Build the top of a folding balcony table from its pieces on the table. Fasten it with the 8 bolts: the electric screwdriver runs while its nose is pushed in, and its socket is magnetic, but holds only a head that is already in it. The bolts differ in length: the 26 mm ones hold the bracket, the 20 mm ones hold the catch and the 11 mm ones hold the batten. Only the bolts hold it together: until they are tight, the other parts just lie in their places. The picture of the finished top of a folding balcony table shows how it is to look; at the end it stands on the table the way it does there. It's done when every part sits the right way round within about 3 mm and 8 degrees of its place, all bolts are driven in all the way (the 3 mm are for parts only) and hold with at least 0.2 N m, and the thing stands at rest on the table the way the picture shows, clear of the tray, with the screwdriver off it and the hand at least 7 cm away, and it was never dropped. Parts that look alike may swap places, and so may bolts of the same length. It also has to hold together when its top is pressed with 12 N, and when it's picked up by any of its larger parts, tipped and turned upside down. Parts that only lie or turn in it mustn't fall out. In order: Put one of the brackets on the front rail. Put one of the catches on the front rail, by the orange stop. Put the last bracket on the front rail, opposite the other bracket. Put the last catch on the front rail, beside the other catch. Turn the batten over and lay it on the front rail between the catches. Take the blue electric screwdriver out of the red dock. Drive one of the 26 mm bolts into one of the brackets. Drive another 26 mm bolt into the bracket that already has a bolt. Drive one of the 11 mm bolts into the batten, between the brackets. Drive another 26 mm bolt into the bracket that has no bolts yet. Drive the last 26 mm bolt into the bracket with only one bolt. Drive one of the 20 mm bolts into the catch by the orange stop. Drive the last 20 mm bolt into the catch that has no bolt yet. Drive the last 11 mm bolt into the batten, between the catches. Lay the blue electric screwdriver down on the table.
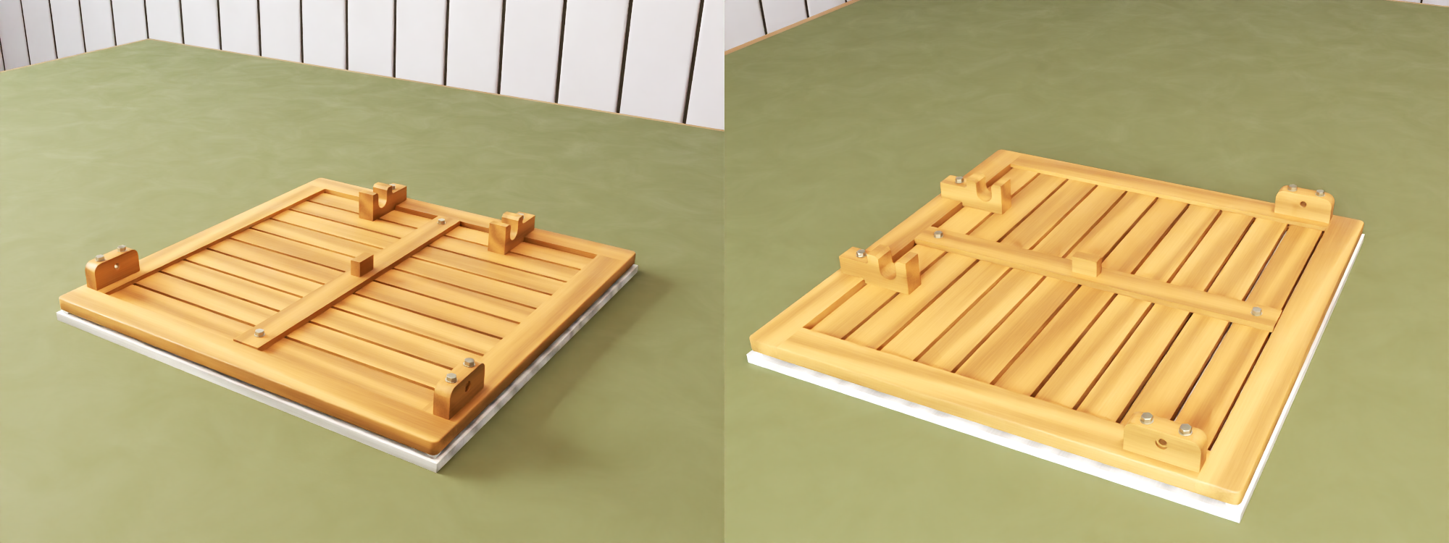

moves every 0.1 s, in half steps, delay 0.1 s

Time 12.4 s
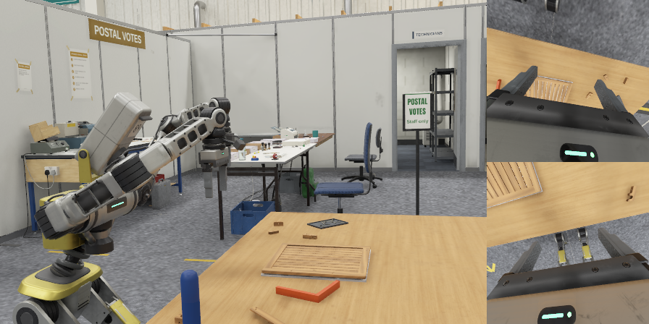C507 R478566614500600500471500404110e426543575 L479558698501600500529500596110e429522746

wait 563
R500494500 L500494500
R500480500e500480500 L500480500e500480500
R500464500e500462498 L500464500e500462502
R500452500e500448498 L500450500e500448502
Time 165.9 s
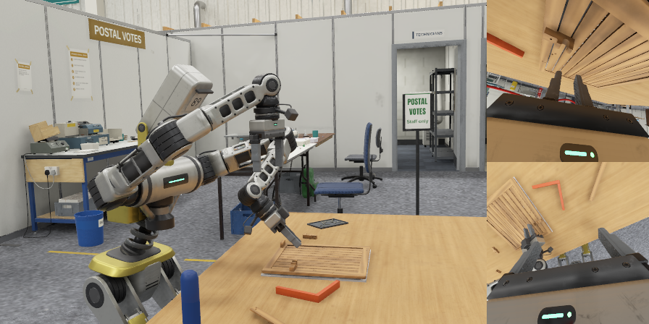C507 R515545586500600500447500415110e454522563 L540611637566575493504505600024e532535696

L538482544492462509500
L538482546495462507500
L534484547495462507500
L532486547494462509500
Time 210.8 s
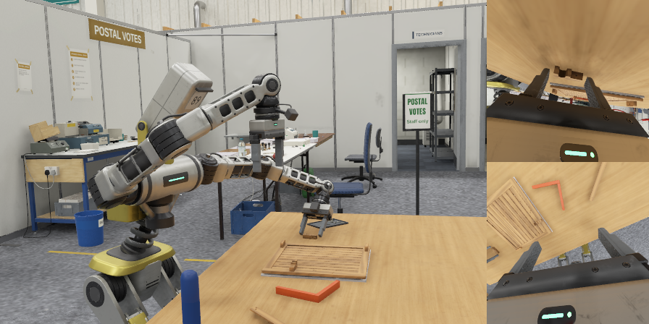C507 R515545586500600500447500415110e454521562 L559630729464570439586500449068e512565750

L500502502
L500500500500502500460
L500500500500502500460
L500500500500500500460
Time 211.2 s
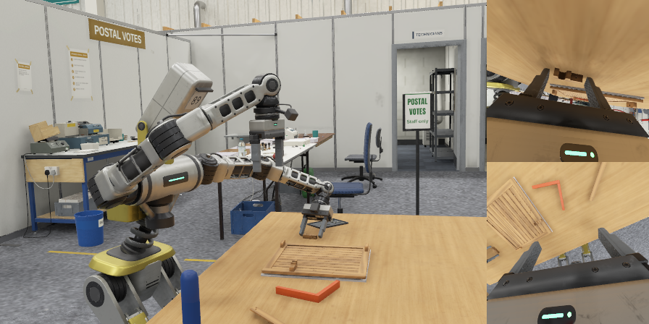C507 R515545586500600500447500415110e454521562 L559630729463570439586500448053e513565750

L500500500500500500490
L500500500500500500490
L500500500500500500490
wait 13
L500496500
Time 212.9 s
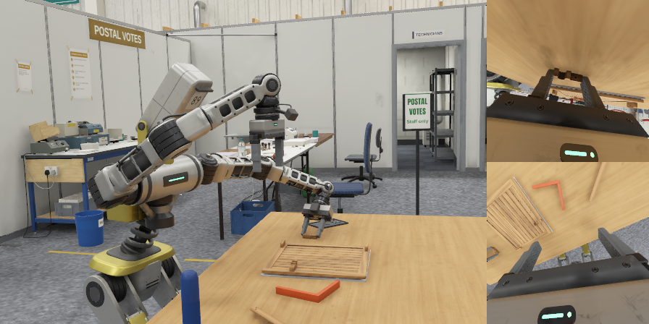C507 R515545586500600500447500415110e454521562 L559631729463571439586500448052e513565750

L500492500
L500482500
L498474498
L504470491501502496500
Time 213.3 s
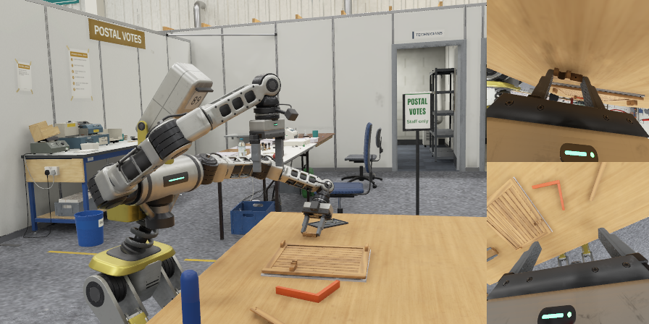C507 R515545586500600500447500415110e454521562 L558627729463571439586500448052e512563751

L512470480503506493500
L523474468505510485500
L531482455508514479500
L541490445509516473500
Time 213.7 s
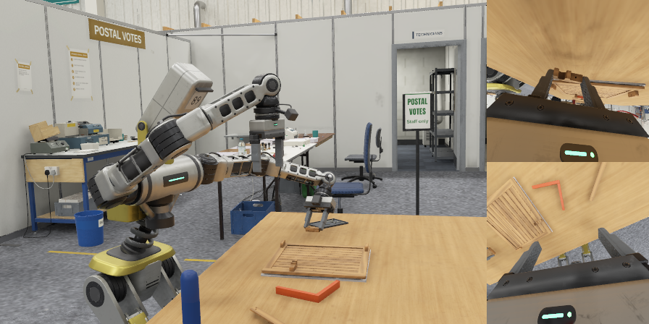C507 R515545586500600500447500415110e454521562 L562622724466575443583495444052e511562752

L547494436512518472500
L548494432512520470500
L548494430512520468500e523494478
L541496426512520468500
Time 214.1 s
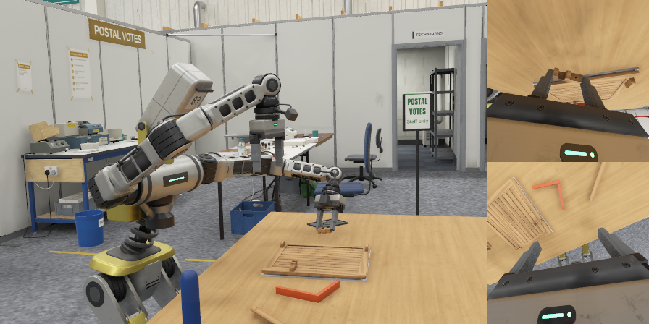C507 R515545586500600500447500415110e454521562 L571621710476586454571484432052e514562749

L533498423512520470500
L524498417512520470500
L521496414510520469500
L515496411510520469500
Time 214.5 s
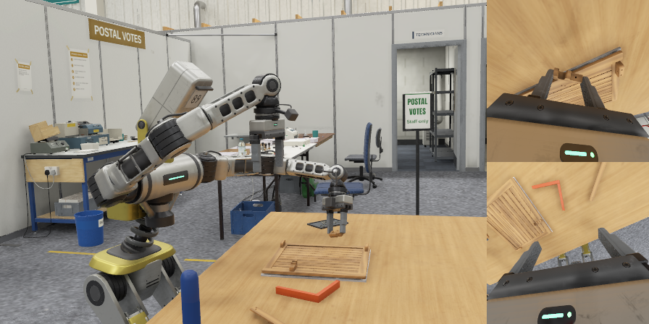C507 R515545586500600500447500415110e454521562 L578620694491593465556476420052e518561744

L514498409512518470500e524494472
L511498412512518470500
L508494416512520470500
L502494417512520470500
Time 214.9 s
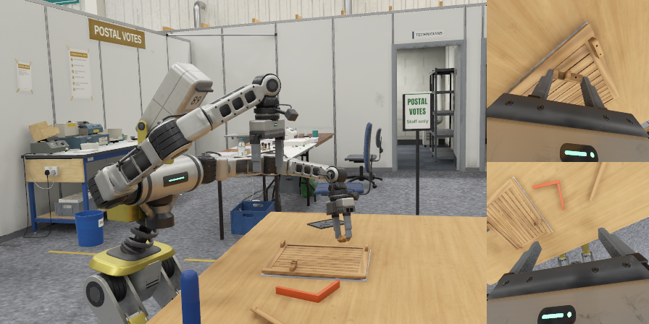C507 R515545586500600500447500415110e454521562 L581619673510596474535473410052e524560737

L498494414512520470500
L492494415510520469500
L487494418510520469500
L485496418512520470500
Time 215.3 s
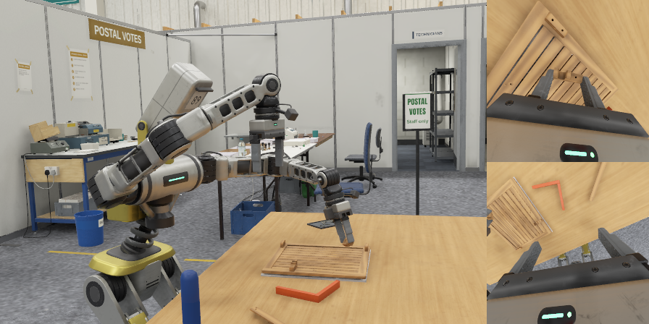C507 R515545586500600500447500415110e454521562 L580618657526594479518474405052e528560730

L485496418512520468500e523494445
L479498420512520468500
L471498427510520469500
L464500436512520470500
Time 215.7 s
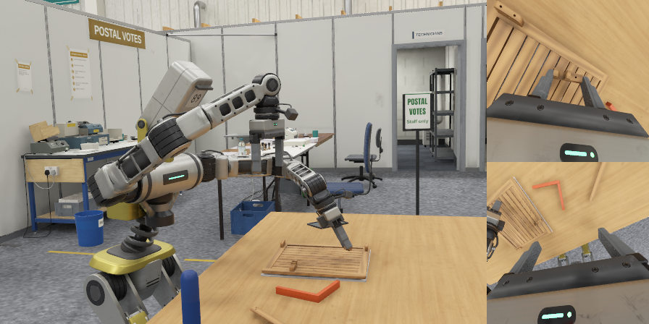C507 R515545586500600500447500415110e454521562 L576617639544588482498481402052e532560720

L460498443512520470500
L456500445512520470500e512500449
L456502445512518472500
L463506452511516476500
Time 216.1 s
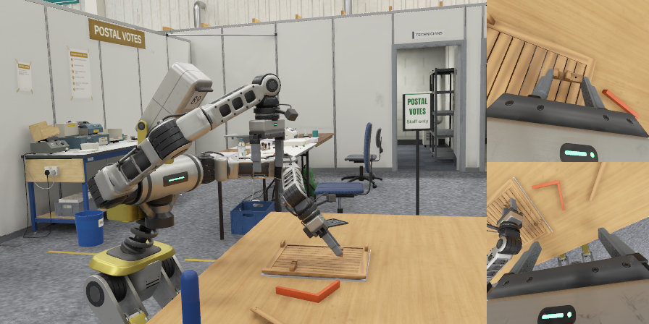C507 R515546586500600500447500415110e454521562 L567617627560577481480492402052e535561709

L472512464508512481500
L482524478504508489500
L492526490501504494500
L499520496500502498500
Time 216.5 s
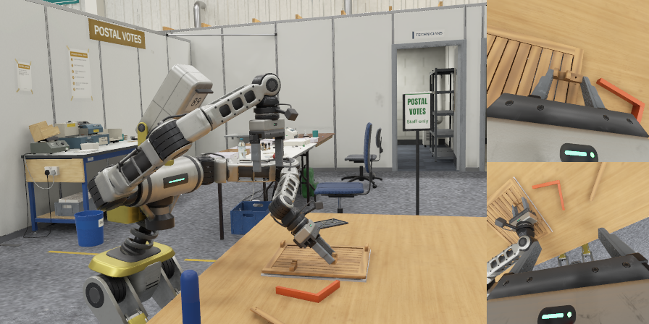C507 R515545586500600500447500415110e454522563 L562620620568571480472499404052e536563700

L500514500
hold
hold
hold
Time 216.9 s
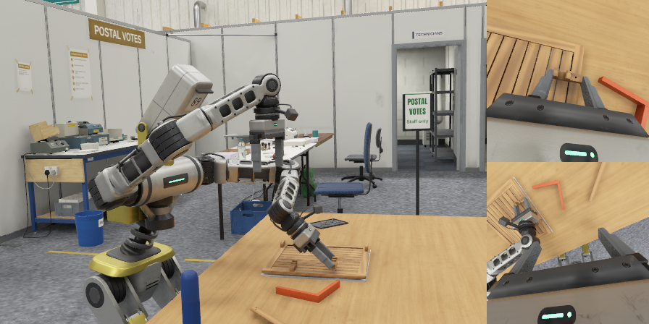C507 R515545586500600500447500415110e454522563 L562623620568570480472500404052e536564699

L500500500
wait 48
L500502500
hold
L500506500
L500508502502500500500
L500510502
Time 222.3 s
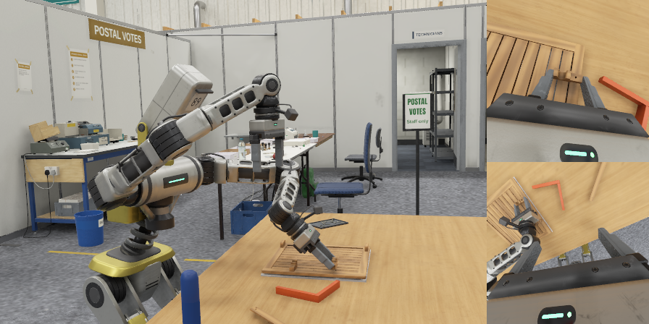C507 R515545586500600500447500415110e454522563 L562624620568570480472500404052e536565699

L498510500
L498510500
L500510500
L502508500
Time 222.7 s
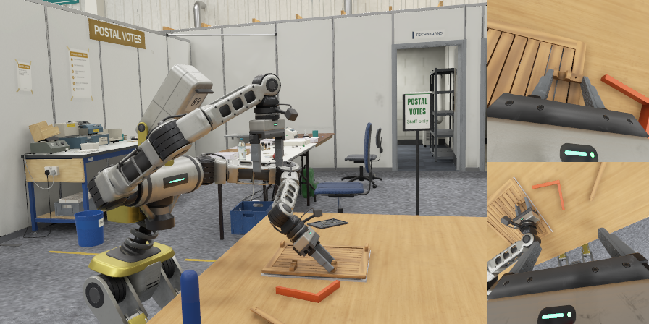C507 R515545586500600500447500415110e454522563 L562626620568571480472500404052e536566699

L500506500
L500506500
hold
hold
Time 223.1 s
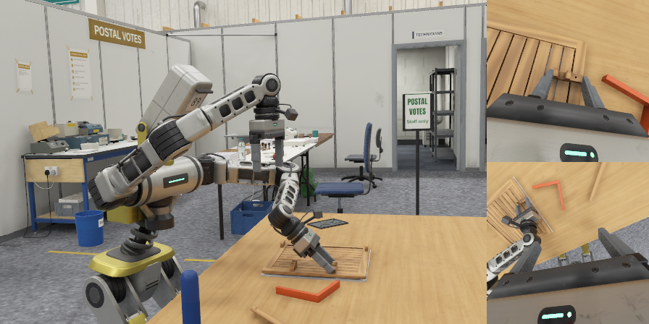C507 R515545586500600500447500415110e454522563 L562627620568570480472500404052e536567699

hold
hold
L500502500
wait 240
L500502500500500502515
hold
hold
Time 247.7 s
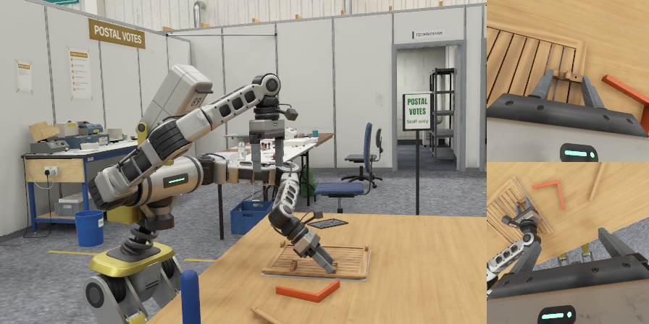C507 R515545586500600500447500415110e454522563 L562627620568571480472500404054e536567699

L500500500
L500498500
R499506496500502500500 L502492500
R498518487500504500460e489500486 L502486498
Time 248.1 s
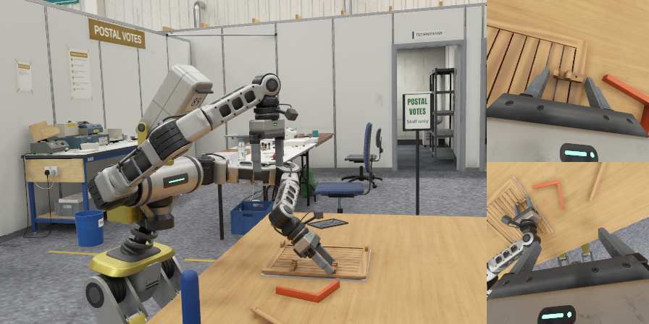C507 R515545586500600500447500415110e454522563 L562627620567571480472500404067e536567699

R497536475502508498460e477498473 L500474500
R495550464502512498460e466498463 L498464502
R494568456504518499500e466510455 L495456507
R495580450504520499500 L493450517
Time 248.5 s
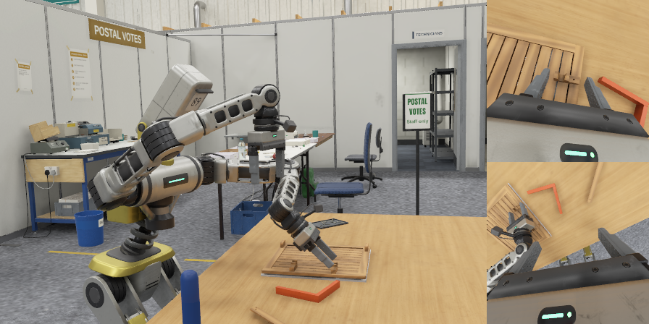C507 R514556579501600501439501421110e448523555 L562619621568571480472500404067e536563701

R495588442502518498500 L487448536
R496588438502518498460 L483452554500500502500
R493590442502518500465 L478462569
R494590446500518500500 L477472577
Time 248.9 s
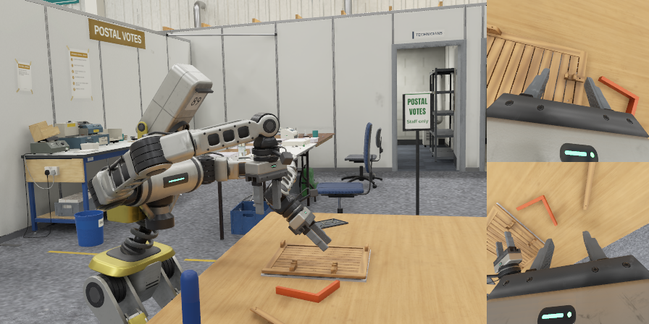C507 R513572568502600503430503429042e444530547 L559610629567571479472499404067e535559708

R496590448498516500500 L478482571
R497590451498516502500 L482488560502500498500
R497590451498514502500 L488496540
R497588451498514502500 L493500523500500498500
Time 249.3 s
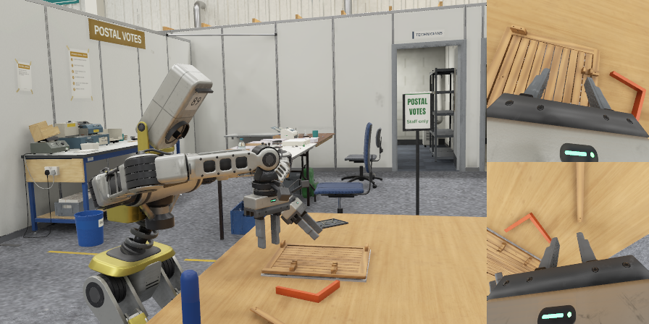C507 R512592557501600502422502438035e441539541 L554606643567571480471500404067e531558723

R495588452498512502500 L498500510
R495588452498512502500
R496584456498510502500 L500500500
R497578463498508502500
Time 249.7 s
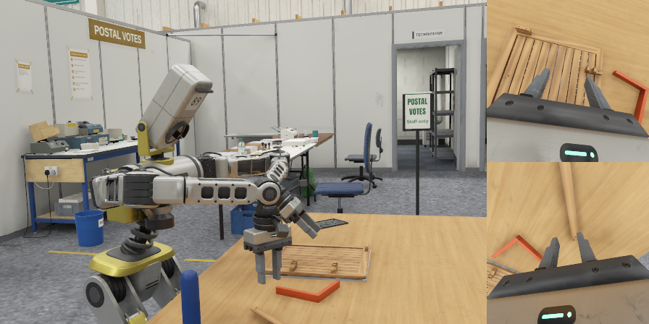C507 R511611547500600501417500445035e440548538 L554606645568571480471500404067e530558726

R495566475498506502500
R495550483
R498530491
R499516496
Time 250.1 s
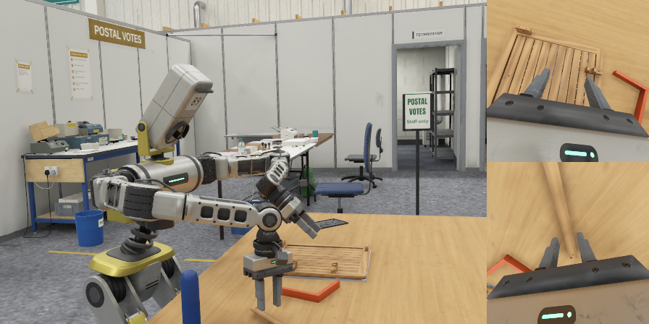C507 R510624542499600500415499448035e440556538 L554606645568571480471500404067e530558726

hold
R500502500500502500500
hold
hold
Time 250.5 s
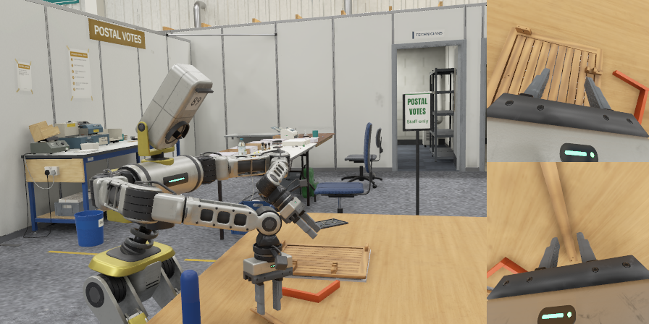C507 R510625541499600500414499448035e440556538 L554606645568571480471500404067e530558726

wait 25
R500504498
R502510498
R502516498
R502520500
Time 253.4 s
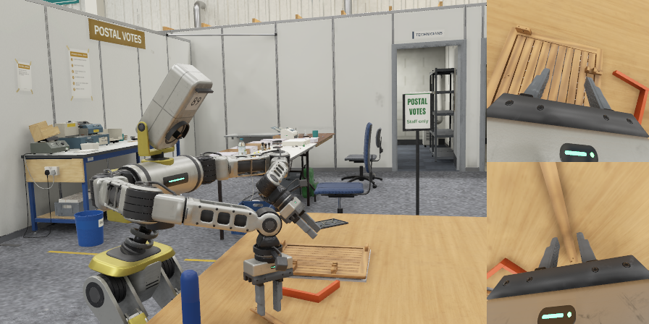C507 R510626541499600500414499448035e440557538 L554606645568571480471500404067e530558726

R502524500
R500522500
R500516500
R498508502
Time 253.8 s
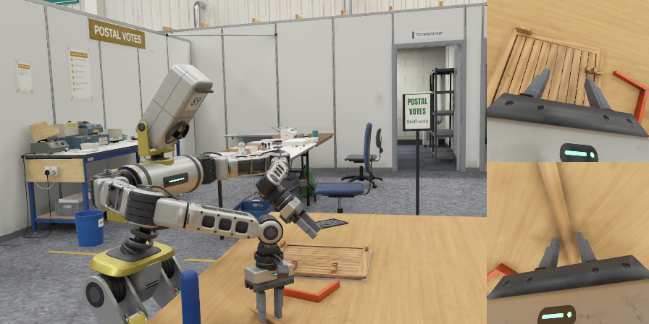C507 R510631541499600500414499448035e441559538 L554606645568571480471500404067e530558726

R500504502
hold
R500500500500500498465
hold
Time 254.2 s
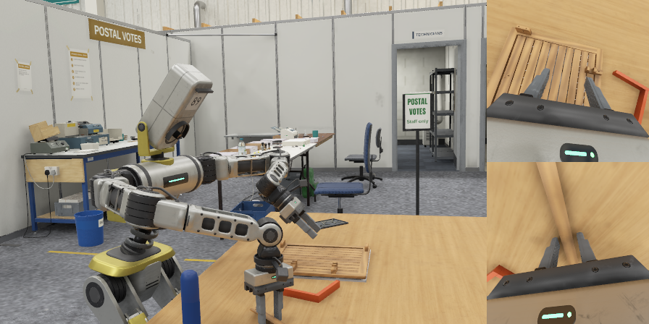C507 R510631541499600500414499448032e441559538 L554606645568571480471500404067e530558726

hold
hold
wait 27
R500496500 L498498498500502500500
R502492500 L495492493500508498460e500490502
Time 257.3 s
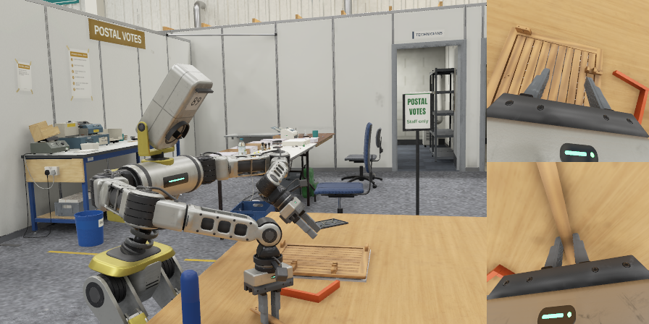C507 R510631541500600500414500448020e441559538 L554606645568571480471500404067e530558726

R500482500 L492484488500516498460
R498474500 L491476484501524496465
R499466506504500501500 L490468480501532496500
R502458513510502500500 L486462477501538496500
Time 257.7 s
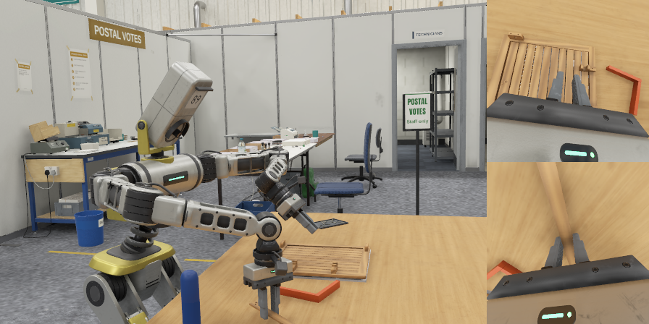C507 R510627541500600500414500448020e440557538 L552602642566569471458501409018e529556728

R502452523520502500500 L482460476501540496500
R502448531529502499500 L482460476501540494500
R505444536535504501500 L484462477501538494500
R508442540536506501500 L485466475499538496500
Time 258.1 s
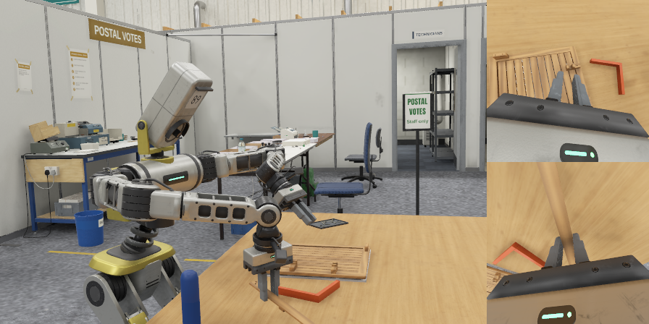C507 R511615548500598520413510451020e439555537 L548593637556567452432505427018e526553735

R510446541538504501500 L485466475499540496500
R508448540539504499500 L484466477501540496500
R508450540541504500500 L484468477501540496500
R506450540541504500500 L482472476501538494500
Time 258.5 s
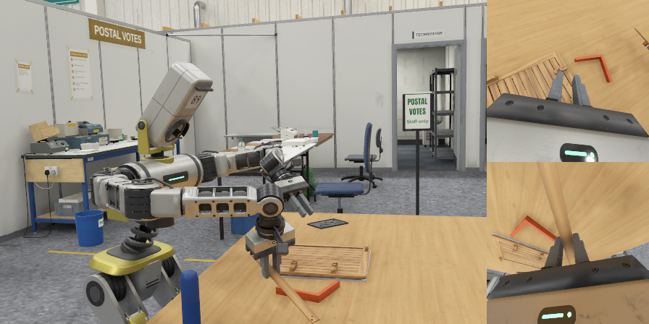C507 R512605555501590543412521458020e440555538 L545587632544566439416507447018e524552737

R508454542538504501500 L482474478501538494500
R506456542538506501500 L480474478501540496500
R506458542538506501500 L482472478501540496500
R507460538539504499500 L480472478501540494500
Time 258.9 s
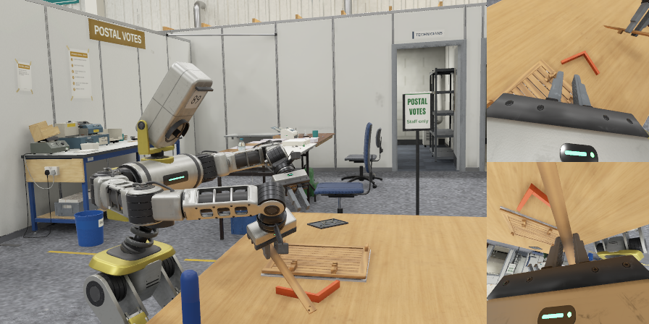C507 R514595564502574567410531469020e442557539 L541581628527566430404510473018e523551738

R509460538539504499500 L480472480501540494500
R509460538541504500500 L479474482501540494500e504488489
R507462538541504500500e500520500 L477474481501540494500
R507464536540504502500 L478476479501540496500
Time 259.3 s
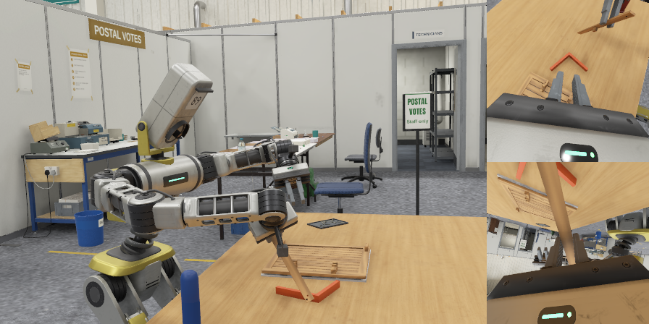C507 R516587573505552586410539481020e442562539 L537576623509566425401515501018e524549736

R509462536538506501500 L478476479501540496500
R509466538539506499500 L479476482499538496500e515490474
R507468536539504499500e495534503 L481480484499534496500
R505468536539504499500 L484486489501530496500e511494476
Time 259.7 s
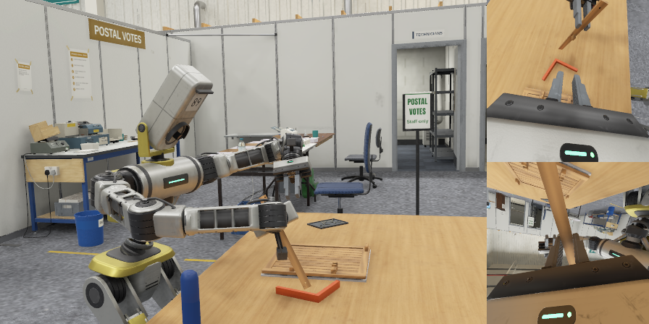C507 R517578581508522597409542498020e442568539 L532570619488566426407518532018e528548729

R508470534540504502500 L489492492503520496500
R506466532541504500500 L493490493500510498500
R506472532539506499500 L496496497500504500500
R508474532539506499500 L500500500500502500500
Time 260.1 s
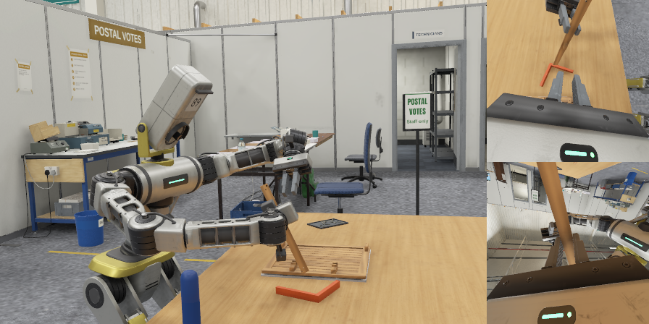C507 R519572589512493599409540513020e441577541 L530568617481567428411519541018e529547726

R508480530538504501500 L500500500
R506486530540504502500
R505488527541504500500
R505488525539506499500
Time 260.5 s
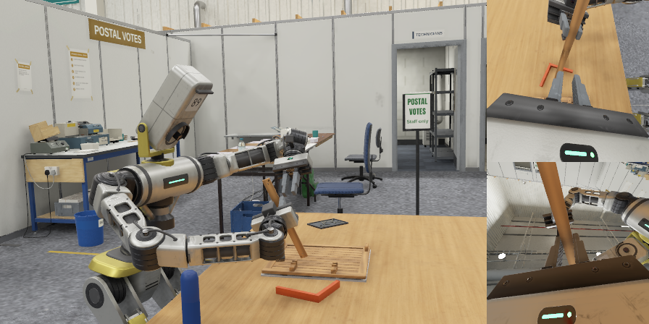C507 R520568595515465593410533527020e440587544 L530568617481567428411519542018e529547726

R507490526539506499500
R509492526538504501500
R508492522535504501500
R507492518529504499500
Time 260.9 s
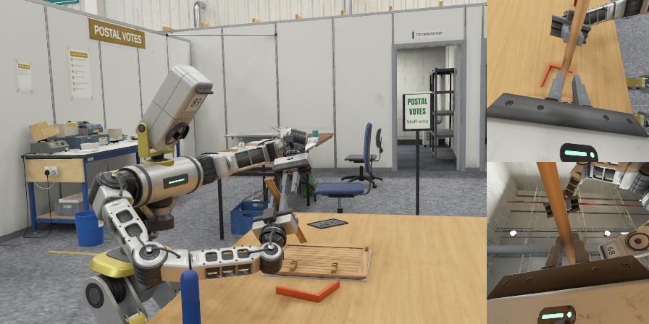C507 R522566600518441579411524538020e440597551 L530568617481567428411519541018e529547726

R504496511520502500500
R503500507512500500500e502508511
hold
R500500502
